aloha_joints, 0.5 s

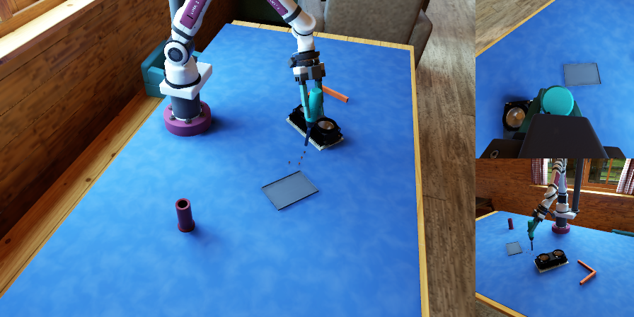R joints -8 22 110 -57 47 80, 444 -46 183, 32 -41 -85, -78 -63 1, 33. Camera 486 -901 814, -22 67 -71, 95 31 0
[-0.144, 0.389, 1.917, -0.988, 0.812, 1.397, 0.42]

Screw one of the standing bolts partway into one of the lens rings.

[-0.146, 0.434, 1.942, -1.031, 0.743, 1.486, 0.00]
